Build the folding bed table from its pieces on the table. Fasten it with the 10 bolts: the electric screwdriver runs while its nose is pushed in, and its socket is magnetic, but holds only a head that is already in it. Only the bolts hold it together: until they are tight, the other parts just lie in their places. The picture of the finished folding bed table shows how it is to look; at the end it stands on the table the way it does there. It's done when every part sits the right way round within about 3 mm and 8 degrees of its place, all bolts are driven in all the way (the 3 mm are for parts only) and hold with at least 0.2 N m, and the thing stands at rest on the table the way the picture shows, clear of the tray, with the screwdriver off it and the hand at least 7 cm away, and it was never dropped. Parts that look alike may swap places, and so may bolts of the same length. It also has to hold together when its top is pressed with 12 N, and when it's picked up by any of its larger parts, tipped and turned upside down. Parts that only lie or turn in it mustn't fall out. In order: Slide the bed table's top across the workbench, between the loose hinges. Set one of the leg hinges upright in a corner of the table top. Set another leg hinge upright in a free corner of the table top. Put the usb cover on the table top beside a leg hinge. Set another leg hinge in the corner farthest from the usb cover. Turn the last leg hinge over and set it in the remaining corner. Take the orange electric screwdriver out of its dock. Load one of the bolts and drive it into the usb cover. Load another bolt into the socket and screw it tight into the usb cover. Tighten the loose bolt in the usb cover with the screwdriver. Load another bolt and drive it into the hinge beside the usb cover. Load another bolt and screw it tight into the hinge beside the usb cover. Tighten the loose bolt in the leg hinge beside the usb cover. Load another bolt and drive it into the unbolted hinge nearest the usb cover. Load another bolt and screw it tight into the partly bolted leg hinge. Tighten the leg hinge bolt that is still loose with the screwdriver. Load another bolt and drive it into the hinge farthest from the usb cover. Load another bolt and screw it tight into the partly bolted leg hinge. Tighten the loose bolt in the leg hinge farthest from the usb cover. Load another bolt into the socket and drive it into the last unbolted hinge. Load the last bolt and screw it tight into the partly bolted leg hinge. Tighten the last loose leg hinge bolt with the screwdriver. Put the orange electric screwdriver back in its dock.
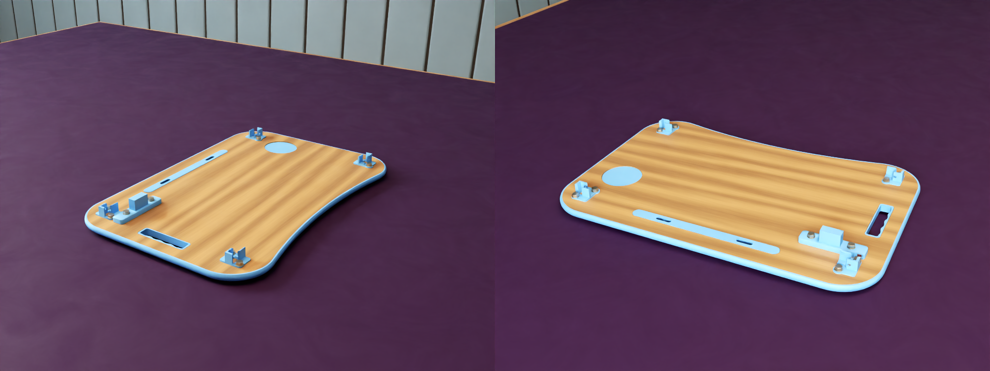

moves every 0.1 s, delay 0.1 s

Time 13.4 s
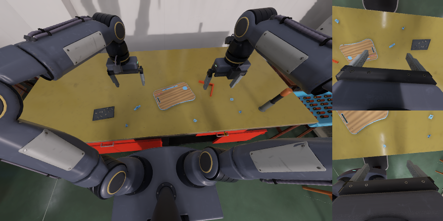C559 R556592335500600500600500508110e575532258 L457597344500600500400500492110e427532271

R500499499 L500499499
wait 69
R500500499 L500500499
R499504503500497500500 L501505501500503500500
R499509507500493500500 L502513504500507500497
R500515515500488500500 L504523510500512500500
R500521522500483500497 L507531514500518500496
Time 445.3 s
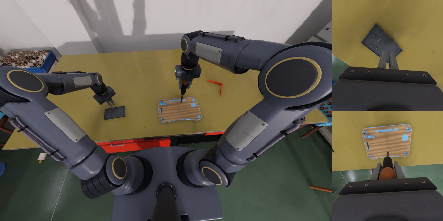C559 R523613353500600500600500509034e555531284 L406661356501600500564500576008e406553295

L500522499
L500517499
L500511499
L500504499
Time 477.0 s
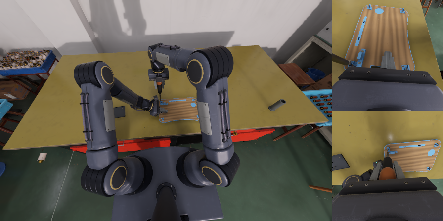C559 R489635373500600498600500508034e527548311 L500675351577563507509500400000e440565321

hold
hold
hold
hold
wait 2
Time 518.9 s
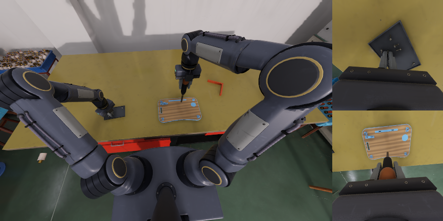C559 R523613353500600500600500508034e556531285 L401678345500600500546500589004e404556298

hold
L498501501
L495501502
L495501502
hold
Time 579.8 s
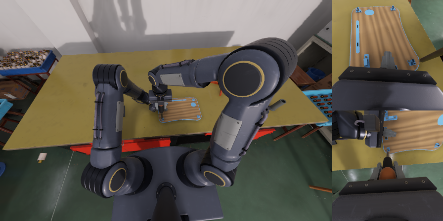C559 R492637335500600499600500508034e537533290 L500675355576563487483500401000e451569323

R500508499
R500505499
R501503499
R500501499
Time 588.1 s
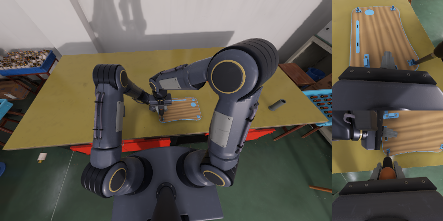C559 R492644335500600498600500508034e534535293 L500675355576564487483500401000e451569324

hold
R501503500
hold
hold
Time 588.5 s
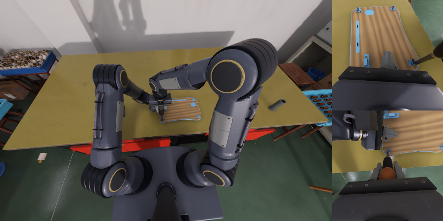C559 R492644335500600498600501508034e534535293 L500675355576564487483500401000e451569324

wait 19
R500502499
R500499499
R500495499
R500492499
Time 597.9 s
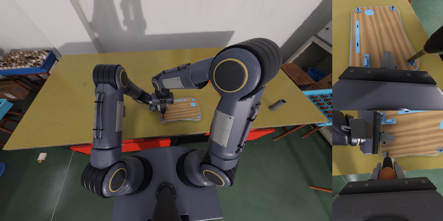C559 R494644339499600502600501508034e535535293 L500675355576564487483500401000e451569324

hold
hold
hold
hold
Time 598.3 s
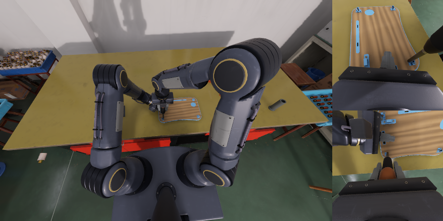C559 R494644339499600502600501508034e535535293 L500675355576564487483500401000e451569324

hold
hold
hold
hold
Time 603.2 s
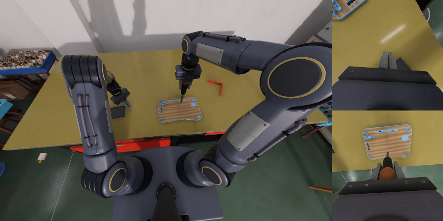C559 R523613353499600501600501508034e556531284 L429663353526595481439501421004e440554312

L442505499508511510500
L443508499509511510500
L447510500509511509500e484505501
R500499499 L453511502508510508500
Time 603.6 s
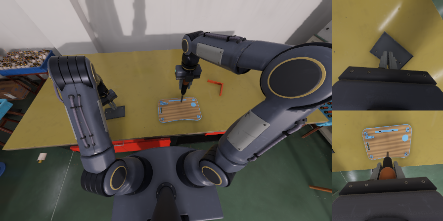C559 R524613353499600501600501508034e556531284 L404666353509599491426501432004e432555311

L464509503507507506500
L475506501505505504500
L486503500503503503500
L495501500
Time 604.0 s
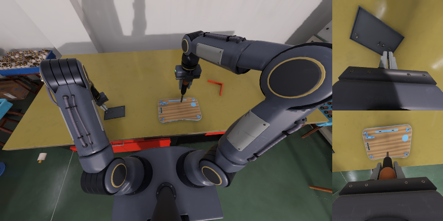C559 R524613353499600501600501508034e556531284 L389669354501600499420500440004e427557311

hold
hold
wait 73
L501500499500501500500
L501505500500502500500
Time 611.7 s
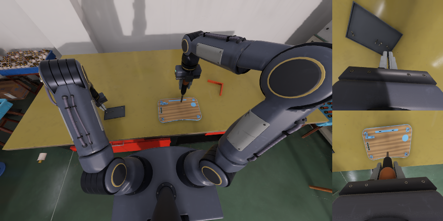C559 R524613353499600501600501508034e556531284 L389670354500600500419500441004e427557311

L501511501500503500500
L501513501
L501512500501502500500
L501509499
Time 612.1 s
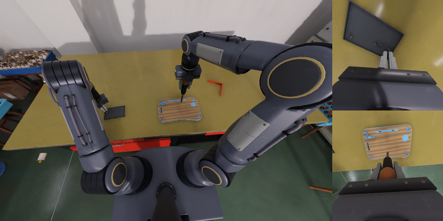C559 R524613353499600501600501508034e556531284 L389675354500600500417500444004e425560314

L501505498
L504501495
L507499491
L507498489
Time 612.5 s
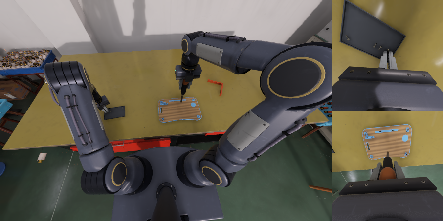C559 R524613353499600501600501508034e556531284 L390677353500600500417501444004e426559313

L507499488
L507499490
L506499493500500500505
L503499496
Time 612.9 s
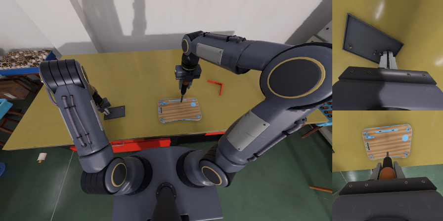C559 R524613353499600501600501508034e556531284 L393677349500600500417500444004e426557311

hold
hold
hold
hold
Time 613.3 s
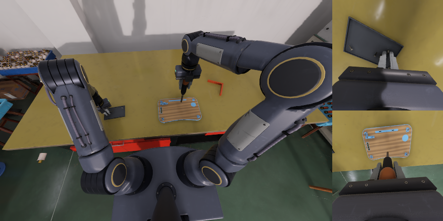C559 R524613353499600501600501508034e556531284 L394677348500600500417500444008e426557311

L500500499
L500501500
L499503502
L499503501
L500502500
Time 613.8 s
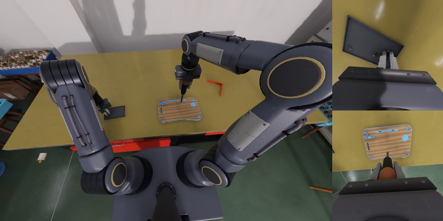C559 R524613353499600501600501508034e556531284 L393678349500600500417500444008e426558312

hold
L500500500500500500503
L500500500500500500503
L500500500500500500503
L500500499500500500496
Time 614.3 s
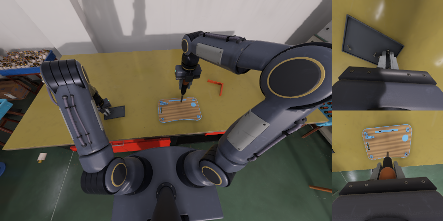C559 R523613353499600501600501508034e556531284 L393678349500600500417500444011e426558312

hold
hold
hold
hold
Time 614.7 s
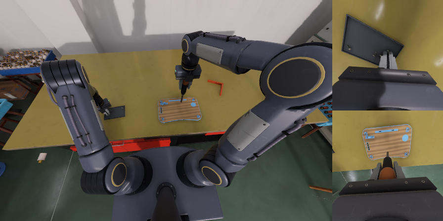C559 R524613353499600501600501508034e556531284 L393678349500600500417500444004e426558312

L502500499
L503500496
L504500494
L503500495
L502500497
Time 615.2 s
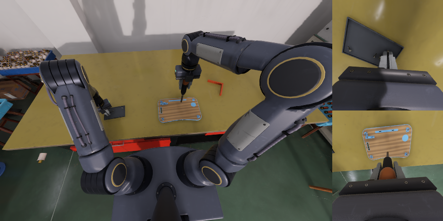C559 R524613353499600501600501508034e556531284 L394678348500600500417500444004e426557312

hold
L501500499500500500495
hold
hold
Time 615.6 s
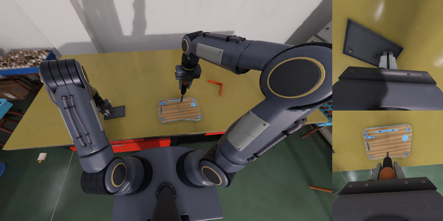C559 R524613353499600501600501508034e556531284 L394678347500600500417500444002e426557312

hold
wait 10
L500500499500500500509
L500497499
L501493499
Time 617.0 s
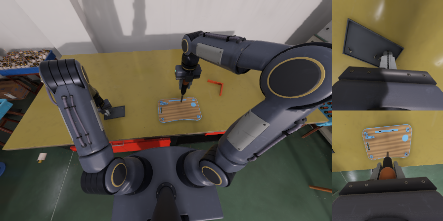C559 R524613353499600501600501508034e556531284 L394678347500600500417500444002e426557312

L504487499500499500500
L509483499500496500500
L519482500499492499509
L530484501497488498500
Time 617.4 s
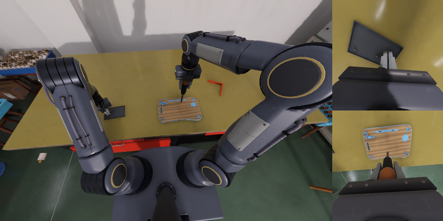C559 R524613353499600501600501508034e556531284 L397672347501600500420500441003e431553309

L542488501494485495500
L551493499491484491500e525501506
L557494498489485487500
L560493498488486484500
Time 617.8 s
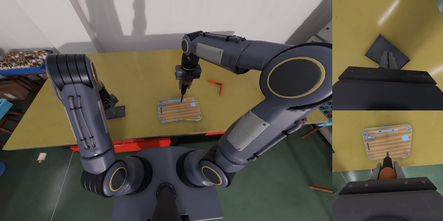C559 R523613353499600501600501508034e556531284 L416668347511599490435500424003e441552310

L560493497488487482500
L560493498488487481500
L558492499489487480500
L558491499490487479500e497508508
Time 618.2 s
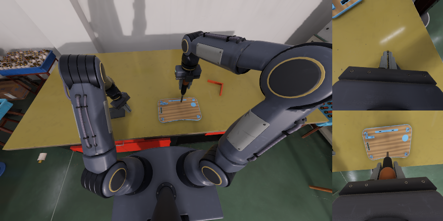C559 R523613353499600501600501508034e556531284 L442665347539589478451500413003e441555313

L559491500492487479500
L560492501493487479500
L558492502494487478500
L558491502494487477500
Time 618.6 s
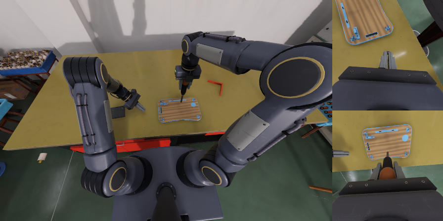C559 R523614353499600501600501508034e556531284 L468662347568570478469500405003e440558316

L559490503495487477500e496514510
L558490504497486478500
L558490504498486478500
L554490504499487478500
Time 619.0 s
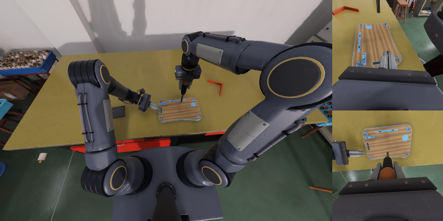C559 R523614353499600501600501508034e556531284 L494658348590541490489500401003e438565320

L552491505500488479500e500525515
L546492506501489483500
L538494505501492488500
L530496503501494492500
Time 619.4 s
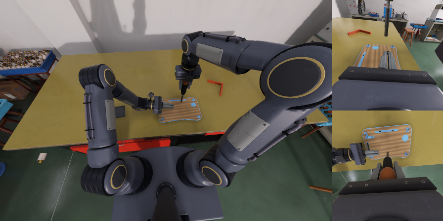C559 R523613353499600501600501508034e556531284 L516654351599514505505499400003e440574326

L519498502501497496500
L511499500
hold
L501500499
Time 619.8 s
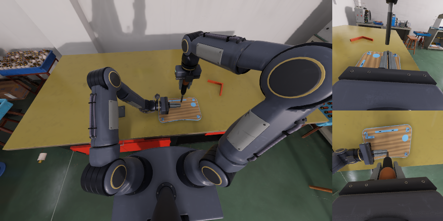C559 R523613353499600501600501508034e556531284 L524654352599509508509500400003e441576327

L500500499
hold
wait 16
R500500498
R500503497
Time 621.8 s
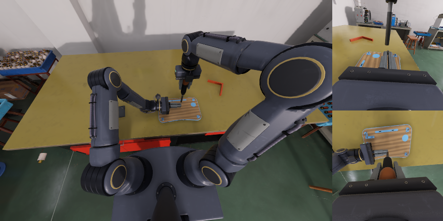C559 R523614353499600501600501508034e556531284 L524654352599509509509500400003e441577327

R500505497
R499507496
R499506496 L500499499
R500505497
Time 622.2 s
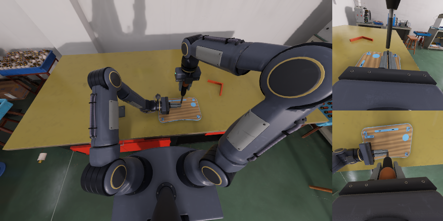C559 R523617352499600501600501508034e556531284 L524654352599509509509500400003e441577327

R500504498
R500504499
R499504499499500500500
R499504499
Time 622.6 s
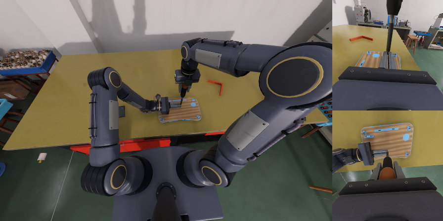C559 R523619351499600501600501508034e555531285 L524654351599510509509500400003e442577327

hold
hold
R500499499
R500496499
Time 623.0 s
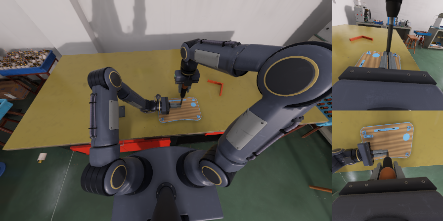C559 R523619351499600500600501508034e555532285 L524654351599510509509500400003e442576327

R500496499
R499496499
hold
L499500499
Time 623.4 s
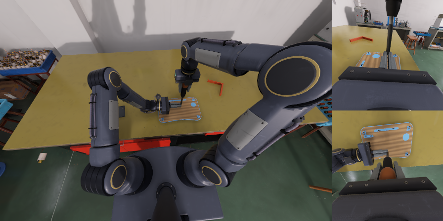C559 R523618352499600500600501508034e555531285 L524653352599509509509500400002e441576327

hold
hold
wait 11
R500498498
R500499498 L500500499500500500515
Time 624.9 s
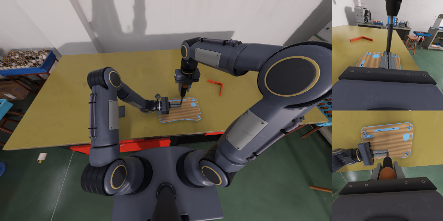C559 R523618352499600500600501508034e555531285 L524654351599509509509500400002e441576327

L500500499500500500507
hold
hold
L500499499500500500497
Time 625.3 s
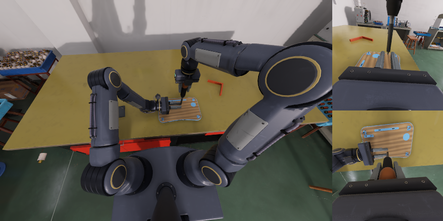C559 R523618351499600500600501508034e555531285 L524654351599509509509500400016e441577327

hold
R500498499
R500494499
R500491499
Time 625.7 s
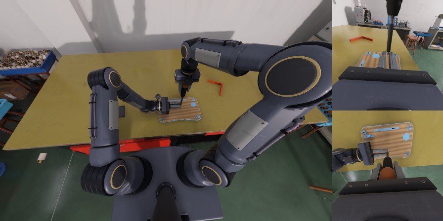C559 R523618351499600500600501508034e556531285 L524654351599509509509500400009e441577327

R500489499
R500489499 L500500499501500500497
R501492499 L498501499500500501500
R504496498 L499503499500501504497
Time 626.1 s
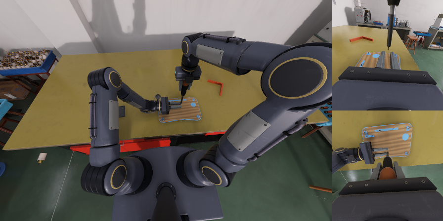C559 R524614351499600500600501508034e556531284 L523654351599510509509500400014e441577327

R511500495 L506507499500504510500
R518504492 L517511499499507515497
R527510489 L529517499500510522500e545484490
R533516487 L536521500501511527497
